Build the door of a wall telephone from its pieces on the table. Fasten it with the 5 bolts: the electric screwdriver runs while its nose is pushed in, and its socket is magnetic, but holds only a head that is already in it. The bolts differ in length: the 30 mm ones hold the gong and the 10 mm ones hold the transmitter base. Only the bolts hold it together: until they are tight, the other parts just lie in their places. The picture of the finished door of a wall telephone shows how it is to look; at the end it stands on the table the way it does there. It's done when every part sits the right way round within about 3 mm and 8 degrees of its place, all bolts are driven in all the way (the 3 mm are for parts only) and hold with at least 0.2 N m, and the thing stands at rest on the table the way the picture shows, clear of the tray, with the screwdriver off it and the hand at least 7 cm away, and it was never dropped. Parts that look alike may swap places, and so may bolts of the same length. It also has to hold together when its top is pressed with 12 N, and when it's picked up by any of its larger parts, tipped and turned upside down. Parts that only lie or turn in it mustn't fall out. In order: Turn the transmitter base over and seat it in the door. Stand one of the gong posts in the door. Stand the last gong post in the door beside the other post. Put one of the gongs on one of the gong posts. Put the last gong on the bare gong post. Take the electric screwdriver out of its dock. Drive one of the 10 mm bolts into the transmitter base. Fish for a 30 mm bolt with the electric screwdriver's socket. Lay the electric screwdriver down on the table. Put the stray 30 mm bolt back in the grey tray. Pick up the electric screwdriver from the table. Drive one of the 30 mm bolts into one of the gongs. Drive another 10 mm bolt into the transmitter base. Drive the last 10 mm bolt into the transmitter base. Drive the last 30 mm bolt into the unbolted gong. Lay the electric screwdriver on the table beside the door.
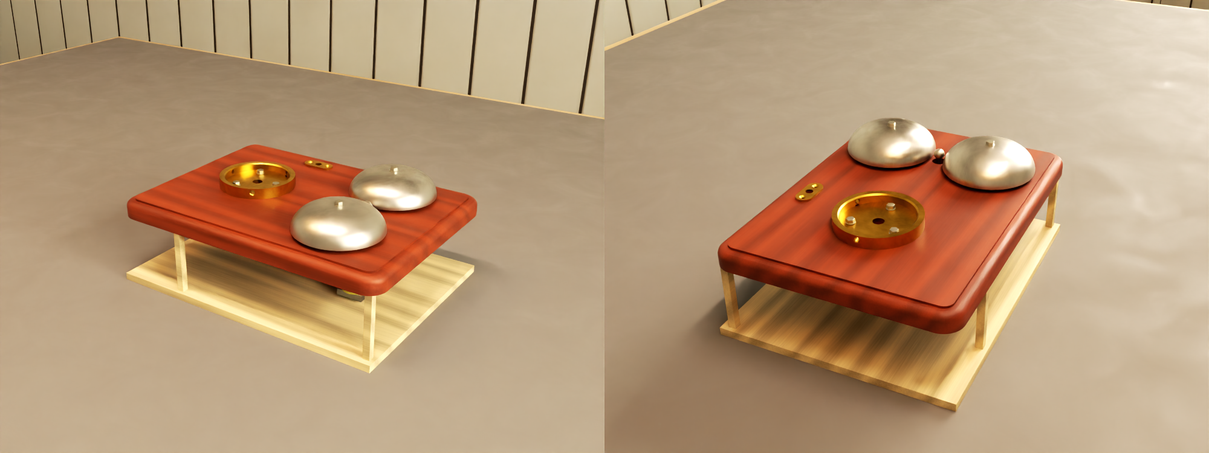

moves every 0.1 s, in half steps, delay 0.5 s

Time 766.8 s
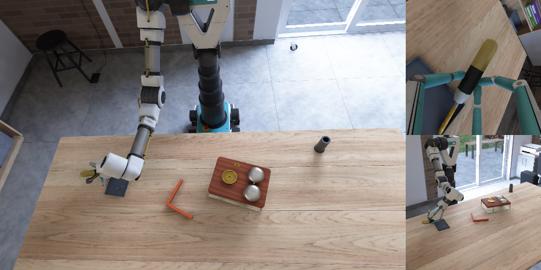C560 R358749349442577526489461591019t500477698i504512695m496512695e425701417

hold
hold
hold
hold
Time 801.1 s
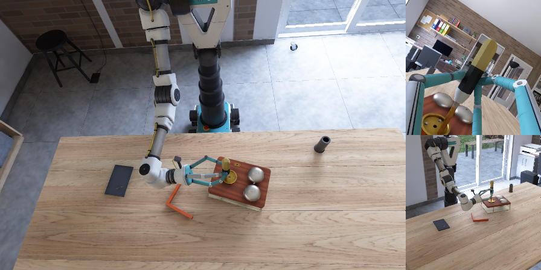C560 R502713330597477498498499400021t500476699i505513696m496513695e441704420

Rt500494500i516502502m483502503
Rt500499501i512500502m489500503
Rt500503501m495499502
R503498503501500507500i503499501
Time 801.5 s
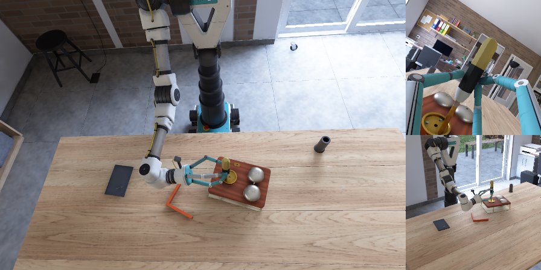C560 R501713330597477498498499400026t500474699i507514696m494514695e441704420

R501496503500502513500
R500494504501504522500
R499492506502506529500
R501494507502506529500
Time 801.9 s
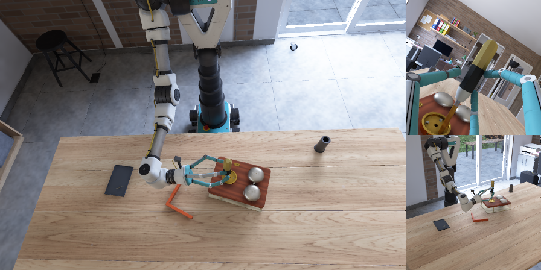C560 R501713330597477498498499400048t500467699i524516699m476516699e441704420

R502494505502506525500
hold
hold
R501498503
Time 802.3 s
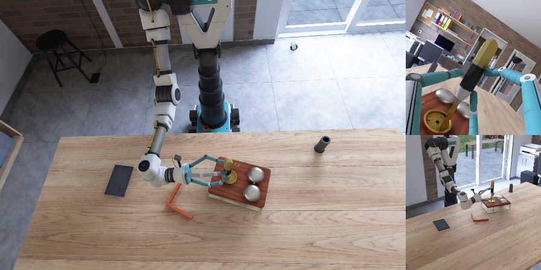C560 R501714330599485497496499400048t500469700i526515699m474516700e441705422

hold
hold
hold
hold
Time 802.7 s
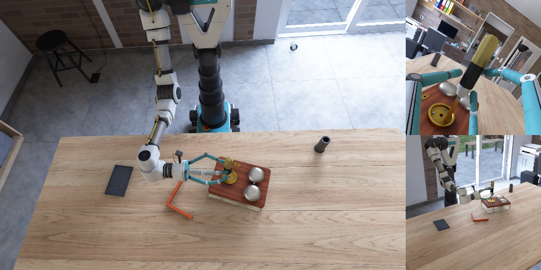C560 R501714331600498494494500400048t500469700i526515699m474515700e441709426

hold
hold
hold
hold
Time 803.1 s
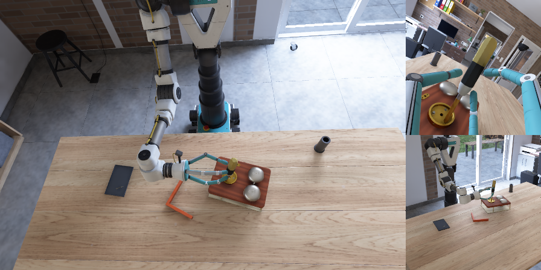C560 R501714331600498493493500400048t500469700i526515699m474515700e441709426

hold
hold
R503496503499500502500
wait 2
R502498501
hold
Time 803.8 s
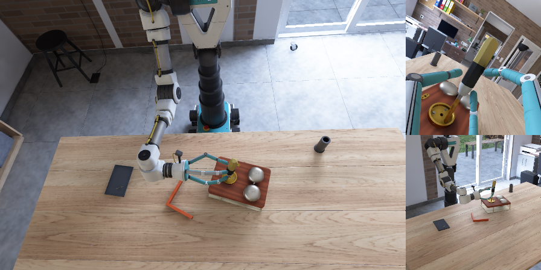C560 R501714331600498494494500400048t500469700i526515699m474515700e441709426

R502498501
hold
hold
hold
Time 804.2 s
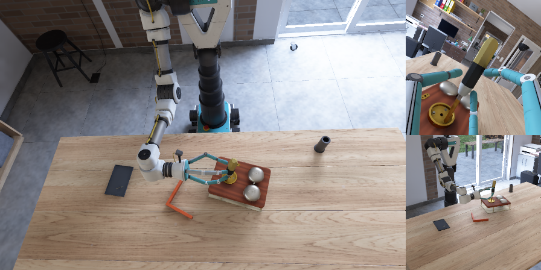C560 R501714331600499493493499400048t500469700i526515699m474515700e441709427

R505496502500498504500
R512494503500496509500
R516492503500494515500
R519492502499494517500
R519490502499494517500
R520490500499494517500
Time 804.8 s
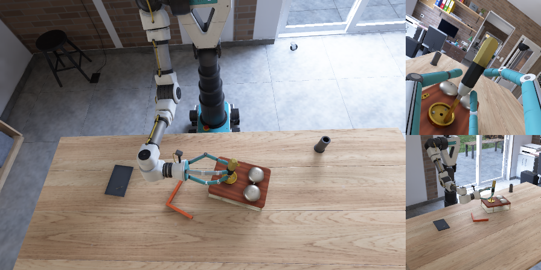C560 R501714331600499494494499400048t500469700i526515699m474515700e441709426

Rm499500500
R510494502
hold
R501496503499500502500t500502500i499499500m502499500
